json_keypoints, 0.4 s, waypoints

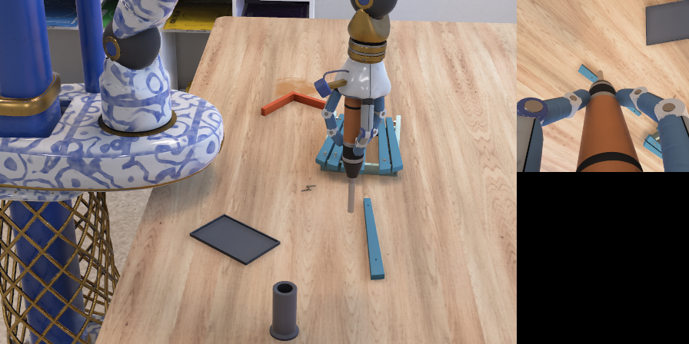R 488 -279 257, -6 -1 -100, -22 98 0, 29, tips 0 -23 146, 21 12 147, -17 10 145. Base. Camera 415 -1570 903, -6 87 -48, 100 7 0
{"arm": {"points": [495.2, -277.7, 377.2, 493.2, -302.7, 257.3, 482.5, -255.0, 257.5], "thumb": [0.0, -23.3, 146.2], "index": [20.6, 11.9, 146.5], "middle": [-17.3, 10.4, 145.3]}, "base": [0.0, 0.0, 0.000]}

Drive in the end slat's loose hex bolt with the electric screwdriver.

{"arm": {"points": [518.6, -113.4, 378.7, 520.6, -130.8, 258.8, 503.0, -101.8, 259.1], "thumb": [0.0, -0.1, 134.4], "index": [-8.2, -7.2, 126.6], "middle": [6.0, -4.4, 129.7]}}
